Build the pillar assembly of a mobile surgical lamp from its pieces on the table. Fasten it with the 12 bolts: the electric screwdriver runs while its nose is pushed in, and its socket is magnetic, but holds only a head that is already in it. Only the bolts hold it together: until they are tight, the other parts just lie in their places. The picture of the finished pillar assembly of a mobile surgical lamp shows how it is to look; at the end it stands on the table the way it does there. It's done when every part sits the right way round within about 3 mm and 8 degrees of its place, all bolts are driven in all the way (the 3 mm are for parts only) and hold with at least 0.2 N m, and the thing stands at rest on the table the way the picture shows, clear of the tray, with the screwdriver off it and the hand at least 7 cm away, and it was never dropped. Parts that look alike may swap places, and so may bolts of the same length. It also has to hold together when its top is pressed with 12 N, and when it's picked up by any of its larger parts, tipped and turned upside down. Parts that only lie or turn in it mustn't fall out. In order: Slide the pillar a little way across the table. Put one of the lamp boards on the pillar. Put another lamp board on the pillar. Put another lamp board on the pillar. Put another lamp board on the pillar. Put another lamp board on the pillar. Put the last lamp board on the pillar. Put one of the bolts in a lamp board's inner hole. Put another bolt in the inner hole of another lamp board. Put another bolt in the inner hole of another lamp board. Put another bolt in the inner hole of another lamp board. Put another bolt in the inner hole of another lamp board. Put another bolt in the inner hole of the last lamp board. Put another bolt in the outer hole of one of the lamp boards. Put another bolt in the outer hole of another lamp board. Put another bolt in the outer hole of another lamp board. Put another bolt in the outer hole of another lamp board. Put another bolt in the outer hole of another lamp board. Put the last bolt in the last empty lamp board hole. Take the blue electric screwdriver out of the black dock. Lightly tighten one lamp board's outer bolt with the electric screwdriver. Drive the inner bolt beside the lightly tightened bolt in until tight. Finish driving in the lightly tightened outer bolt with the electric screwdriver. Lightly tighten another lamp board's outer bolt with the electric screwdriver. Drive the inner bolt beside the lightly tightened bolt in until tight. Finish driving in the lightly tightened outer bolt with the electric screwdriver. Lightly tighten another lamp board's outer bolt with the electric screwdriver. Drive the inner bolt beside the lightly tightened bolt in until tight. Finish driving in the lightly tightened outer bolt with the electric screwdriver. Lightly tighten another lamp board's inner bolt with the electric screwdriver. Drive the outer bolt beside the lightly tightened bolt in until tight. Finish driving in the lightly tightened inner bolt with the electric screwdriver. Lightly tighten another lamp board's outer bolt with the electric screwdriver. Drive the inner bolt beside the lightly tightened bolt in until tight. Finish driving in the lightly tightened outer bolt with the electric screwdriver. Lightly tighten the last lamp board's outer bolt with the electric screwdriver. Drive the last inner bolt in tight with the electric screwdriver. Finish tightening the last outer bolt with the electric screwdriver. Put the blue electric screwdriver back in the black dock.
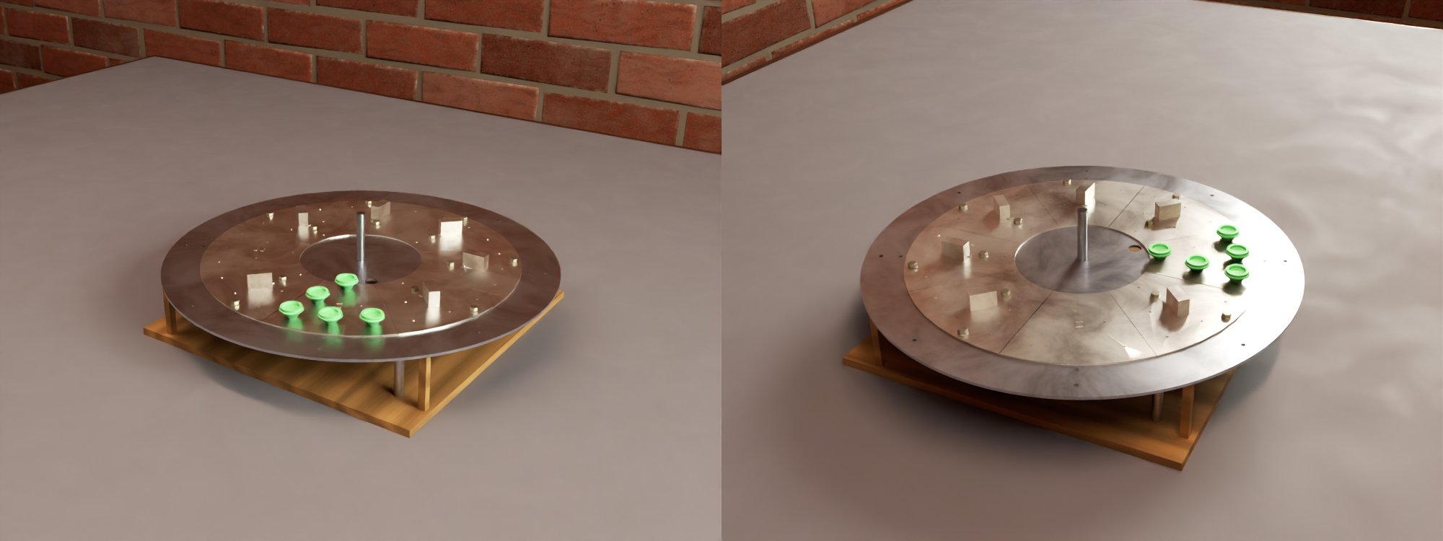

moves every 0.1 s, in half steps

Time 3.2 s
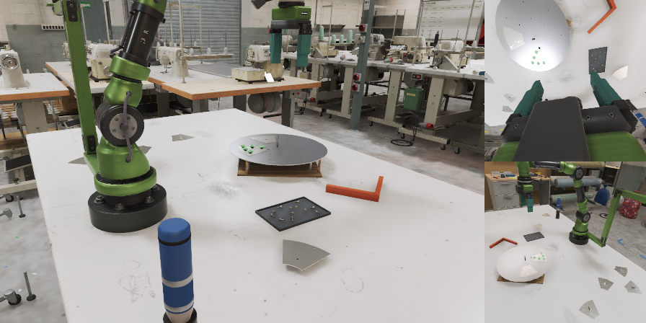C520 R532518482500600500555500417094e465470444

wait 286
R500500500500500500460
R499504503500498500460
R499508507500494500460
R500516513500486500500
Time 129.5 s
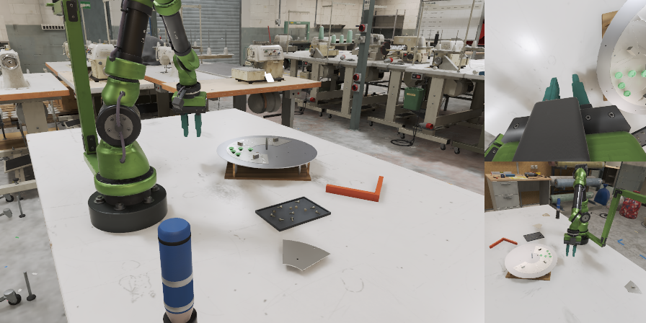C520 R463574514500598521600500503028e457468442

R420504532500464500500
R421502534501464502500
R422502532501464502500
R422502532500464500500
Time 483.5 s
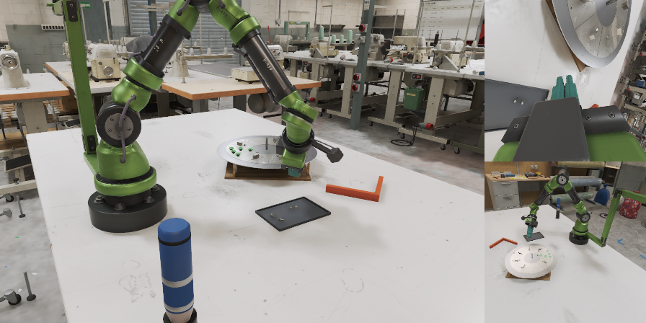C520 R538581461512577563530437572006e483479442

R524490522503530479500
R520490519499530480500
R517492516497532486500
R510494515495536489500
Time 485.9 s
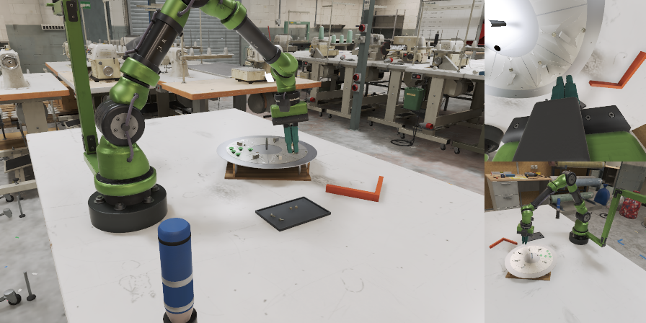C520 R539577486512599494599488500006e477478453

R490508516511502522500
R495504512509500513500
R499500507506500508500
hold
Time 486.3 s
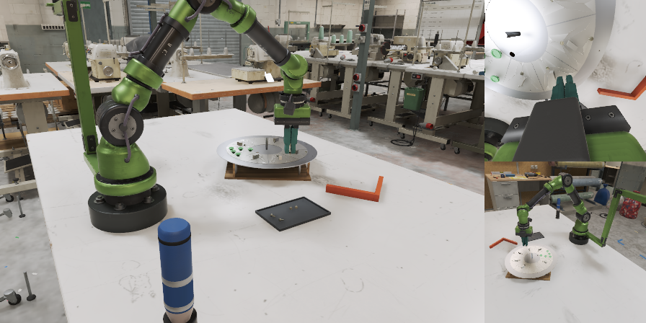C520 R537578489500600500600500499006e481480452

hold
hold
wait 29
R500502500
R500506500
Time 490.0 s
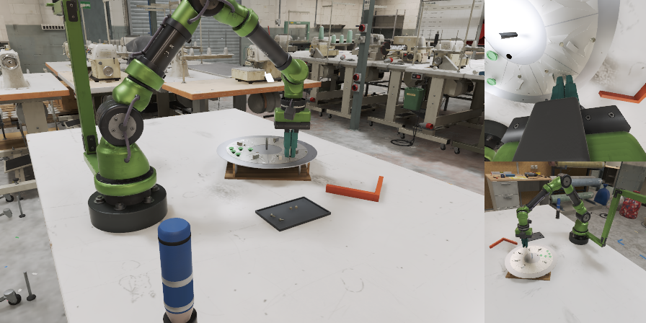C520 R537581489500600500600500499006e482482453

R499506498
hold
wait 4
R500502500
hold
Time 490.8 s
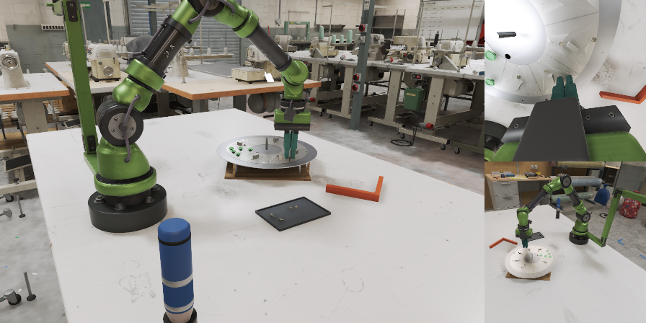C520 R537582489500600500600500499006e483482453

hold
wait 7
R502502499
hold
R502504499
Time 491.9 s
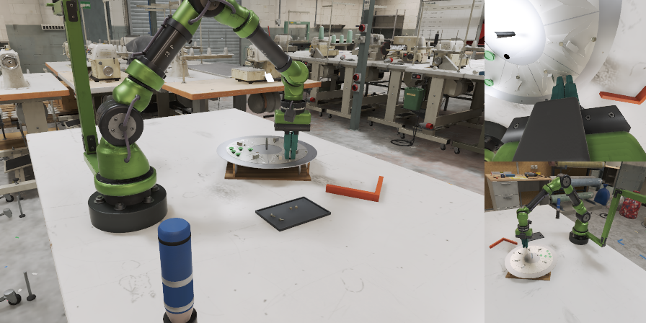C520 R538582488500600500600500499006e483482453

R500504500
R499504498
R501506497
R502506499
R500504500
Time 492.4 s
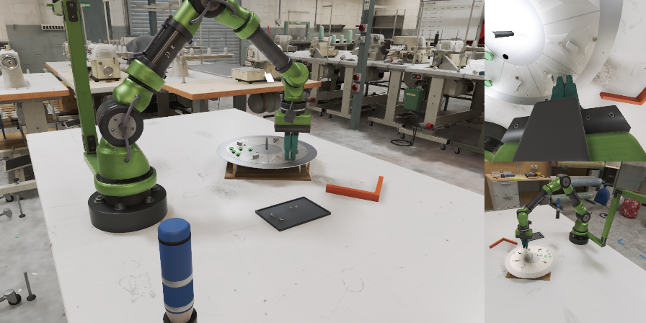C520 R538583488499600500600501499006e483482453

hold
hold
R500502500
hold
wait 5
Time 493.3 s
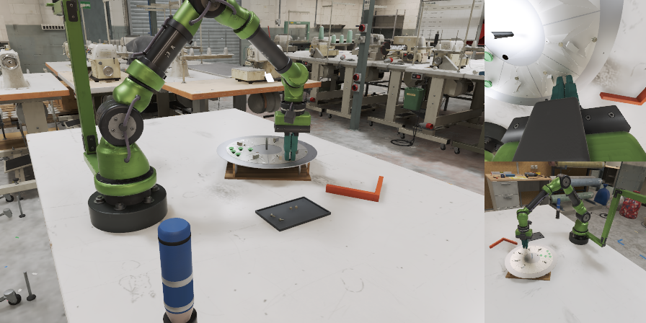C520 R538583488500600500600500499006e483482453

hold
R500502500500500500514
R500502500500500500507
hold
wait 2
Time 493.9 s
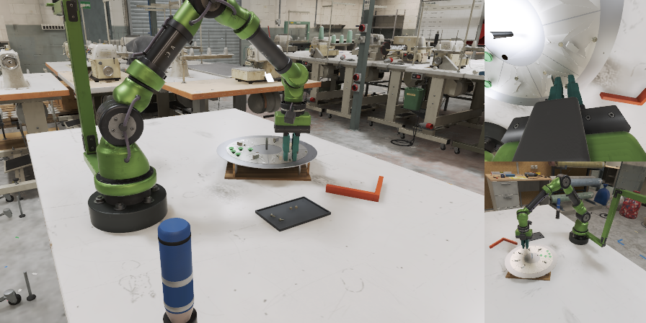C520 R538583488500600500600500499013e484482453

hold
hold
hold
hold
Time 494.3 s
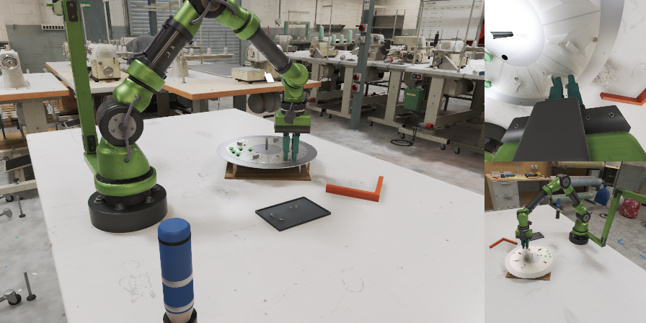C520 R538584488500600500600500499013e484482453

hold
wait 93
R500496500
R498492501
R500488500
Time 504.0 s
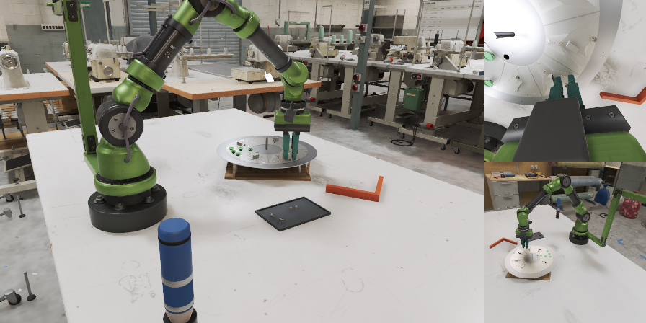C520 R537582489500600500600500499013e483482453

R499484498
R501478493500504500500
R499474485500508500503
R498474472500516500500
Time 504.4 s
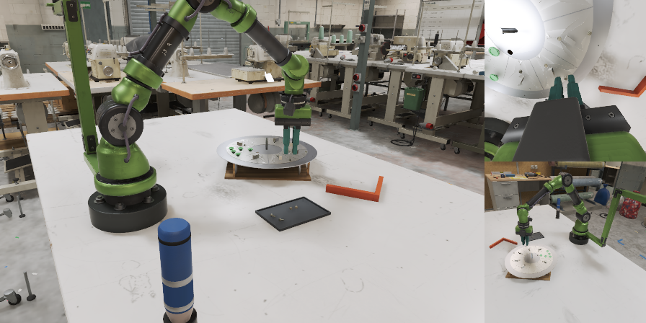C520 R537577486500600500600500495013e481480451

R493480459500524500500
R491486446500530500500
R492492437501532502503
R490502434501534502495
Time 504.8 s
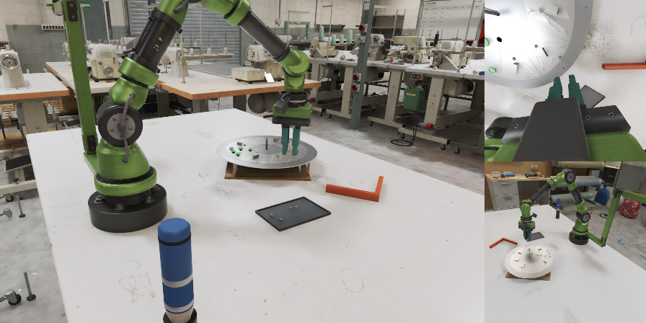C520 R535575474500600501596501472016e476476447

R490508434501536502500
R490512434499536503500
R490514434499536503500
R490516434499536503500
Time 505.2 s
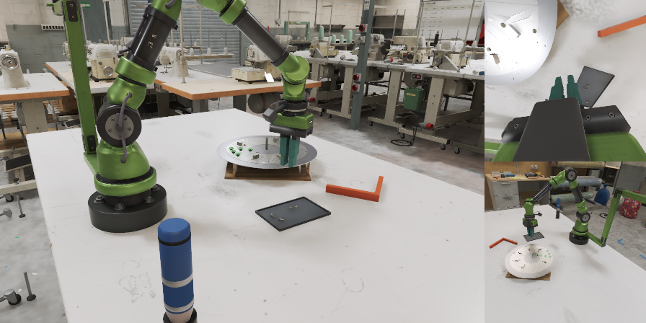C520 R533578459498600501585502447011e474474442

R490518434498536501500
R490520434500534500500
R489518432500534500500
R490516434498536501500
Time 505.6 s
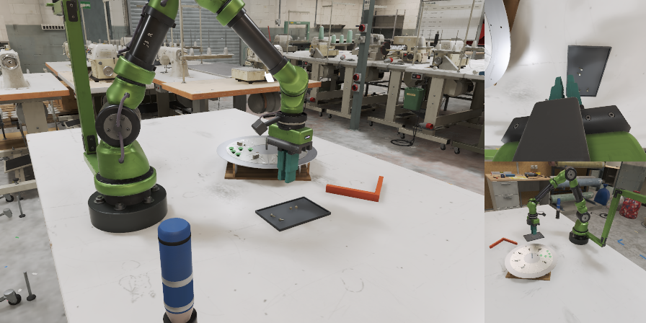C520 R531582444499600501568502426011e473473439

R491516436498536501500
R488518435499536498500
R486520435499534498500
R487520442497530499500
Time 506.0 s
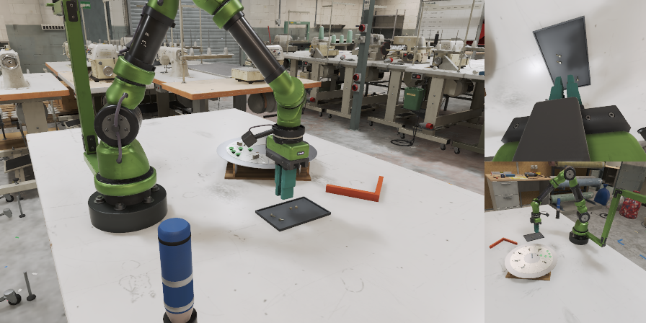C520 R528586430500600501546501411011e474473435

R489518450497528499500
R491512464497520499500
R493508477500512500500
R497504488500506500500
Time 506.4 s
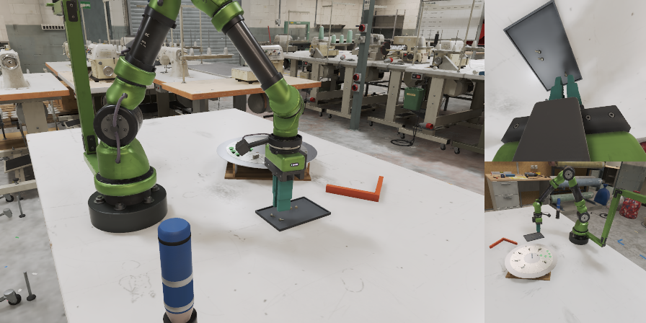C520 R526588423500600500533500406011e475473434

hold
hold
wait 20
R500502500
R500508500500496500500
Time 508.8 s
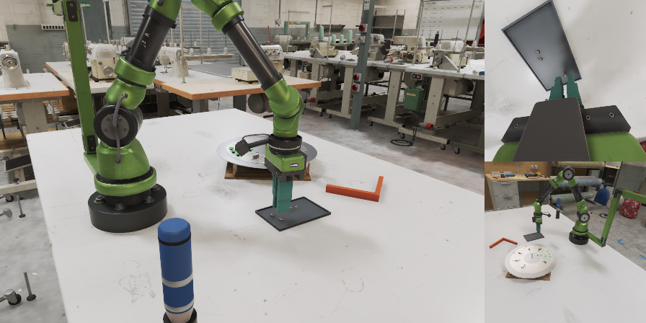C520 R526588423500600500533500406011e475473434

R498518501500492500500
R498526501500488500500
R500528500500488500500
R499524498
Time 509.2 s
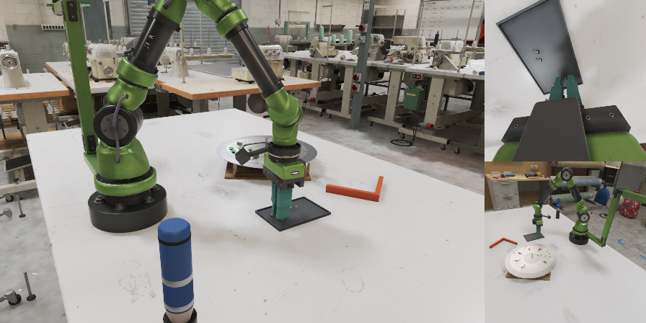C520 R526593423500600500540500408011e478475433

R500518500500496500500
R500510500500498500500
R500506500
hold
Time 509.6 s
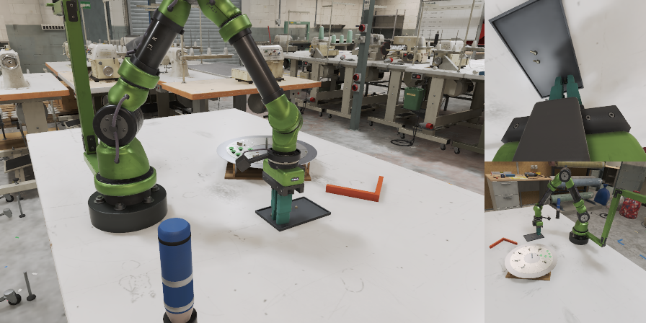C520 R526596423500600500542500409011e480476433

R500502500
R500502500500500500489
hold
hold
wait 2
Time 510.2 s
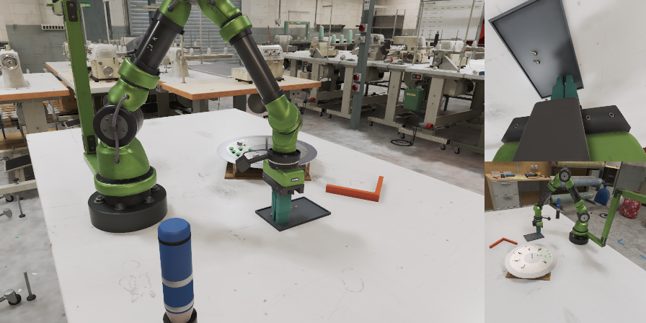C520 R526596423500600500542500409006e481476433

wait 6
R500500500
R500494500
R504488500500498500500
R515486504500492500500
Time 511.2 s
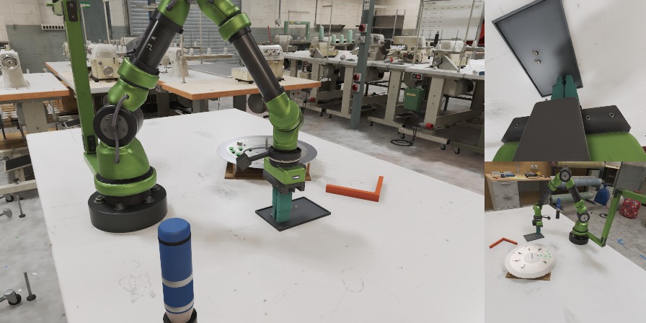C520 R527594423500600500543500410006e480476433

R521490507500486500500
R524496508500484500500
R523504506500486500500
R515508504500490500500
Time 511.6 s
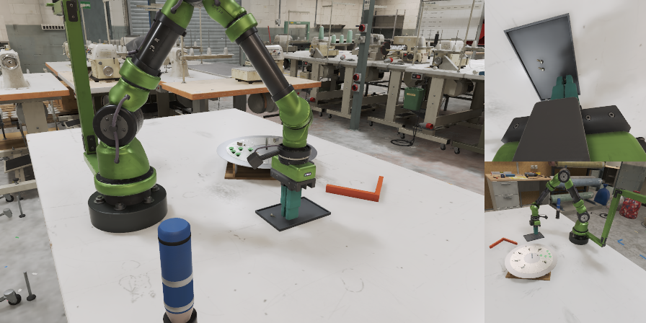C520 R532594425500600500552500415006e482477433

R507510501
R502510499
R502506499
R500502500
